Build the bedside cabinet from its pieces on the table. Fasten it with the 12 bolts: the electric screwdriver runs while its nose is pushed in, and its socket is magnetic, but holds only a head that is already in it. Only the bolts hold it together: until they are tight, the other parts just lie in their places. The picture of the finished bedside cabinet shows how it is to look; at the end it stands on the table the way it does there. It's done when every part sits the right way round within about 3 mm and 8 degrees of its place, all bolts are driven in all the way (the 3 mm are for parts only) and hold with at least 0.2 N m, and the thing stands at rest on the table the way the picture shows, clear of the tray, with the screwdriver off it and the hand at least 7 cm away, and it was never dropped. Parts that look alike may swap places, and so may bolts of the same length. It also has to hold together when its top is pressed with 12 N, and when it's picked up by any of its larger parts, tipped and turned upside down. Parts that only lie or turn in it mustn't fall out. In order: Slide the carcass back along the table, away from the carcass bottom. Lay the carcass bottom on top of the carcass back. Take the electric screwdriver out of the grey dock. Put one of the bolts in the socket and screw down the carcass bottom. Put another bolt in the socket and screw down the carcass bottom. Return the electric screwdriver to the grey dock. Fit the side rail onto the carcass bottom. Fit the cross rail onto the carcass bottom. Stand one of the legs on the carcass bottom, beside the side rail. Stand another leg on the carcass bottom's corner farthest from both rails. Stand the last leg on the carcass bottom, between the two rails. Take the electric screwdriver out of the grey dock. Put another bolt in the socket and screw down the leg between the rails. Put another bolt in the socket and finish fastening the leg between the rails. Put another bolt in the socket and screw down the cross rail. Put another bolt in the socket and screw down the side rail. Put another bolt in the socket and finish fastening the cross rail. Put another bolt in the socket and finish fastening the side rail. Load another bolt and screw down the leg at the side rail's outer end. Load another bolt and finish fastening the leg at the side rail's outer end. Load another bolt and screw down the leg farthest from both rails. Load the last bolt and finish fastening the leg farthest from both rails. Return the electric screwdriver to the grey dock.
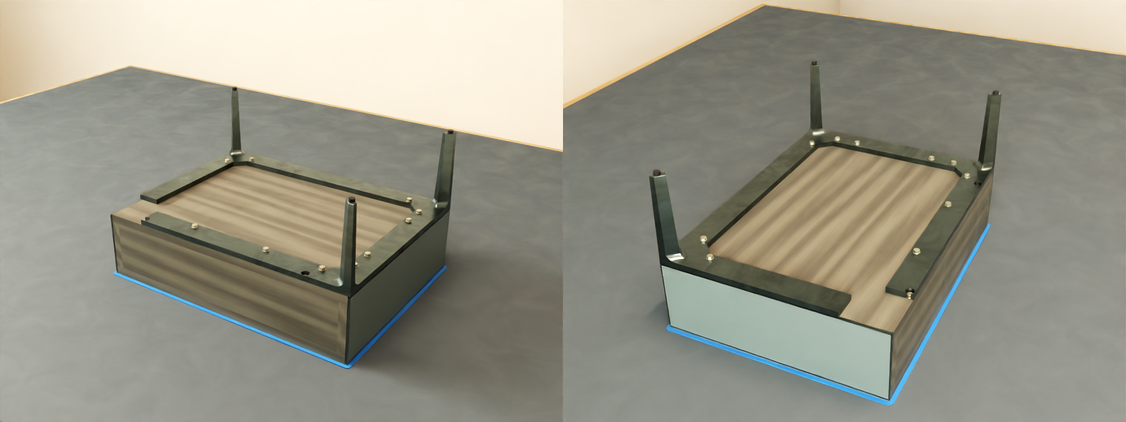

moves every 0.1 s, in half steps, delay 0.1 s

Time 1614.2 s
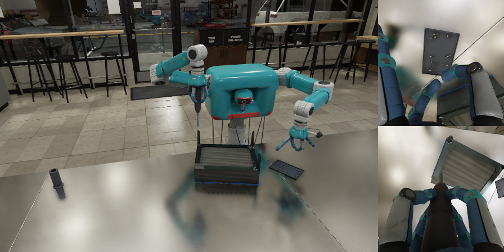C527 R506601521500600500589500454025t500481622i518500622m500519622r481500622e459581564 L624664507500600501504501400007t500510611i595500610m500490611r404500609e673609561

Rt498526484i471497481m493466476r536497473 L487518507498566499500
Rt498526483i471497480m493466475r536497472 L487518507498566499500
Rt498526483i471497480m493466475r536497472 L487518507499566502500
Rt498526483i471497480m493466475r536497472 L488518505499566502500
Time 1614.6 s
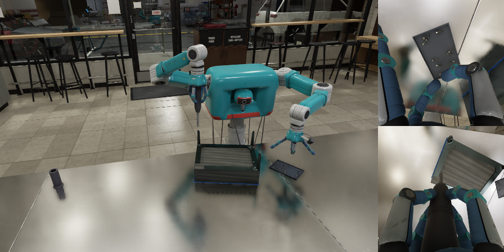C527 R506601521500600500589500454025t500481622i518500622m500519622r481500622e459581564 L622669508500600501460501408007t500510611i595500610m500490611r404500609e672610561

Rt498526484i471497481m493466476r536497473 L489516508500566500500
Rt498526484i471497481m493466476r536497473 L488516510500566500500
Rt498526483i471497480m493466475r536497472 L488518510500566500500
Rt498526483i471497480m493466475r536497472 L489518508500566500500
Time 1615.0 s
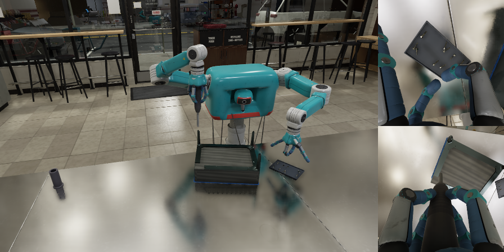C527 R506601521500600500589500454025t500481622i518500622m500519622r481500622e459581564 L620673509500600501421501439007t500510611i595500610m500490611r404500609e670613560

Rt498526483i471497480m493466475r536497472 L489516508500566500500
Rt498526484i471497481m493466476r536497473 L489516508500566500500
Rt498526484i471497481m493466476r536497473 L490518511500566500500
Rt498526483i471497480m493466475r536497472 L490520511499566502500
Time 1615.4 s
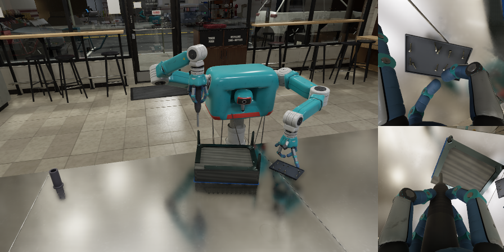C527 R506601521500600500589500454025t500481622i518500622m500519622r481500622e459581564 L617678511501600501400501491007t500510611i595500610m500490611r404500609e669616560

Rt498526483i471497480m493466475r536497472 L489518508499566502500
Rt498526483i471497480m493466475r536497472 L489516508498566499500
Rt498526484i471497481m493466476r536497473 L487516507498566499500
Rt498526484i471497481m493466476r536497473 L486516509500562500500
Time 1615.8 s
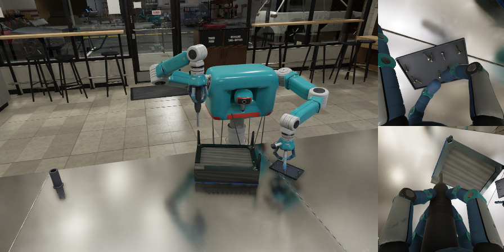C527 R506601521500600500589500454025t500481622i518500622m500519622r481500622e459581564 L615683512501600500409501541007t500510611i595500610m500490611r404500609e667618560

Rt498526483i471497480m493466475r536497472 L489514508500556500500
Rt498526483i471497480m493466475r536497472 L495510506500542500500
Rt498526483i471497480m493466475r536497472 L495506504500526500500
Rt498526484i471497481m493466476r536497473 L498502504500512500500
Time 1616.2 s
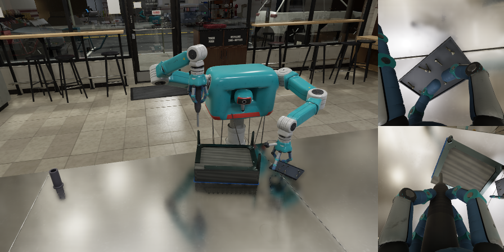C527 R506601521500600500589500454025t500481622i518500622m500519622r481500622e459581564 L613686513501600500426501568007t500510611i595500610m500490611r404500609e666619560

Rt498526484i471497481m493466476r536497473 L499498502
Rt498526483i471497480m493466475r536497472
Rt498526483i471497480m493466475r536497472
Rt498526483i471497480m493466475r536497472
Rt498526484i471497481m493466476r536497473
Rt498526484i471497481m493466476r536497473
Rt498526483i471497480m493466475r536497472
Rt498526483i471497480m493466475r536497472
Rt498526483i471497480m493466475r536497472
Rt498526484i471497481m493466476r536497473
Rt498526484i471497481m493466476r536497473
Rt498526483i471497480m493466475r536497472
Rt498526483i471497480m493466475r536497472
Rt498526483i471497480m493466475r536497472
Rt498526484i471497481m492466476r536497473
Rt498526484i471497481m492466476r536497473
Rt498526483i471497480m492466475r536497472
Rt498526483i471497480m492466475r536497472
Rt498526483i471497480m492466475r536497472
Rt498526484i471497481m492466476r536497473
Rt498526484i471497481m492466476r536497473 L502500501
Rt498526484i471497481m492466475r536497472 L502504501
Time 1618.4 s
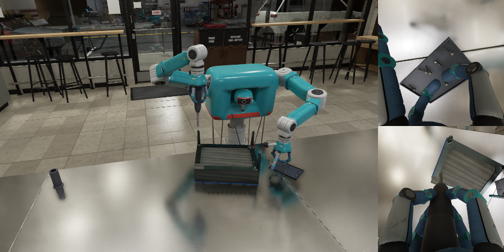C527 R506601521500600500589500454025t500481622i518500622m500519622r481500622e459581564 L613686513501600500427501569007t500510611i595500610m500490611r404500609e666619560

Rt498526484i471497481m492466475r537497472 L501512498
Rt498526483i471497480m492466475r536497472 L501522498
Rt498526484i471497481m492466476r536497473 L503532499
Rt498526484i471497481m492466476r536497473 L504536502
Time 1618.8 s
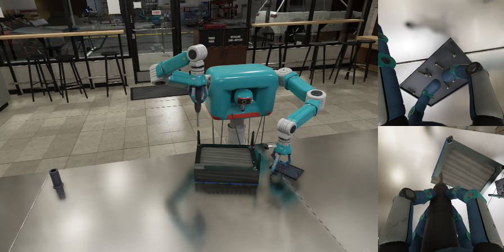C527 R506601521500600500589500454025t500481622i518500622m500519622r481500622e459581564 L613689512501600500427500569007t500510611i595500610m500490611r404500609e665621560

Rt498526484i471497481m492466476r536497473 L501532503
Rt498526483i471497480m492466475r536497472 L501522503
Rt498526483i471497480m492466475r536497472 L499514502
Rt498526484i471497481m492466476r536497473 L500510500
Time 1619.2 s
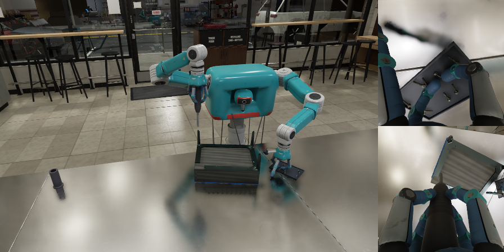C527 R506601521500600500589500454025t500481622i518500622m500519622r481500622e459581564 L614697513501600500427501569007t500510611i595500610m500490611r404500609e664626561

Rt498526484i471497481m492466476r536497473 L500506500
Rt498526484i471497481m492466476r536497473 Lt500501501m500499501
Rt498526484i471497481m492466475r536497472
Rt498526484i471497481m492466475r536497472 Lm500498502
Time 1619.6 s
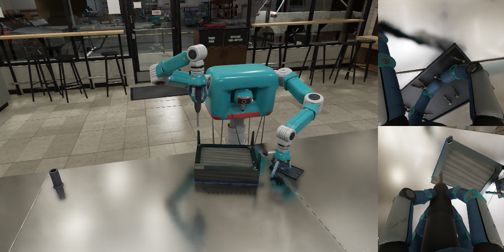C527 R506601521500600500589500454025t500481622i518500622m500519622r481500622e459581564 L613698512501600499427501569005t500509610i595500610m500491610r404500609e664626561

Rt498526483i471497480m492466475r536497472 Lt500502502
Rt498526484i471497481m492466476r536497473
Rt498526484i471497481m492466476r536497473 Lt500502503m500497503
Rt498526484i471497481m492466476r536497473
Rt498526484i471497481m492466475r536497472 Lt500503503
Rt498526483i471497481m492466475r536497472 Lt500503503m500496503
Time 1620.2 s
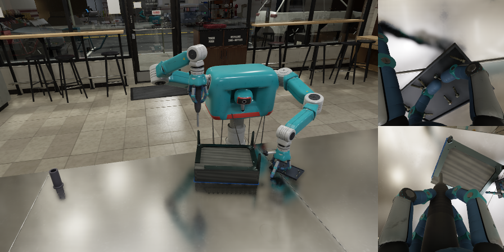C527 R506601521500600500589500454025t500481622i518500622m500519622r481500622e459581564 L613698512500600499427501569005t500509610i595500610m500491610r404500609e664626561

Rt498526484i471497481m492466476r536497473
Rt498526484i471497481m492466476r536497473 Lt500503504m500496504
Rt498526484i471497481m492466476r536497473 Lt500504504
Rt498526484i471497481m492466475r536497472 Lm500495504
Rt498526483i471497481m492466475r536497472
Rt498526484i471497481m492466476r536497473
Rt498526484i471497481m492466476r536497473 Lt500505504
Rt498526484i471497481m492466475r536497472 Lm500494504
Rt498526484i471497481m492466475r536497472
